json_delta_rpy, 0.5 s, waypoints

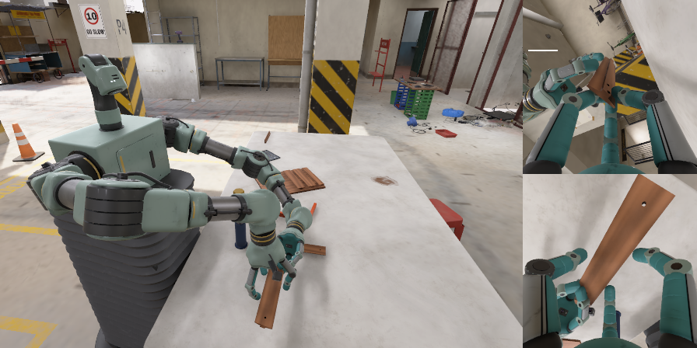R 569 -136 121, 10 1 -100, -99 -9 -10, 71, tips 0 -44 147, 38 22 146, -38 22 146. L 586 -63 109, 0 -100 0, 1 0 -100, 0, tips 0 10 144, 3 -5 142, -7 -2 143. Base. Camera 706 -610 702, -28 84 -47, 95 32 0

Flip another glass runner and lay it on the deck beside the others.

{"right": {"position": {"x": -1.5, "y": -0.6, "z": -2.6}, "rotation": {"roll": 1.5, "pitch": -3.9, "yaw": -0.1}, "thumb": {"thumb_x": 0.0, "thumb_y": -0.1, "thumb_z": -0.4}, "index": {"index_x": 0.3, "index_y": 0.1, "index_z": 0.0}, "middle": {"middle_x": -0.3, "middle_y": 0.2, "middle_z": 0.0}}, "left": {"position": {"x": -0.1, "y": 0.1, "z": 0.1}, "grip": 0.01, "thumb": {"thumb_x": 1.0, "thumb_y": -14.0, "thumb_z": -8.0}, "index": {"index_x": -12.5, "index_y": 10.7, "index_z": -10.1}, "middle": {"middle_x": 17.1, "middle_y": 8.3, "middle_z": -12.1}}, "base": {"forward": 0.0, "left": -0.1, "turn_left": 0.0}}
